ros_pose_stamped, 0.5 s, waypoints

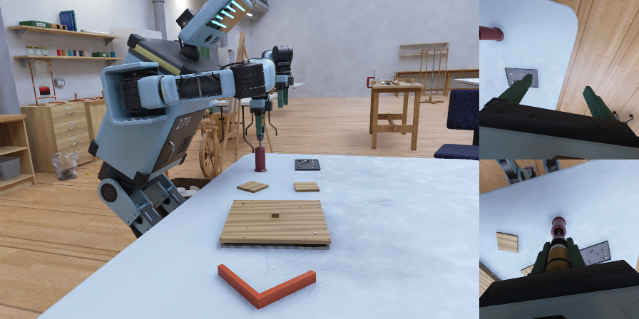R 358 95 156, -1 -1 -100, 1 100 -1, 30. L 399 347 234, 0 0 -100, 1 100 0, 100. Base. Camera 695 -1212 385, -30 92 -24, 95 30 -4
right_pose: {position: {x: 0.3583, y: 0.0948, z: 0.1563}, orientation: {x: -0.005, y: -1.000, z: 0.003, w: 0.003}}
right_gripper: {position: 0.0299}
left_pose: {position: {x: 0.3987, y: 0.3470, z: 0.2341}, orientation: {x: 0.007, y: 1.000, z: 0.002, w: 0.002}}
left_gripper: {position: 0.0997}
base: {forward: 0.0000, left: 0.0000, turn_left: 0.000}

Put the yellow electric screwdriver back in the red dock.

right_pose: {position: {x: 0.3573, y: 0.0954, z: 0.1296}, orientation: {x: -0.005, y: -1.000, z: 0.002, w: 0.004}}
right_gripper: {position: 0.0000}
left_pose: {position: {x: 0.3986, y: 0.3468, z: 0.2332}, orientation: {x: 0.007, y: 1.000, z: 0.002, w: 0.002}}
base: {forward: 0.0000, left: -0.0001, turn_left: 0.000}
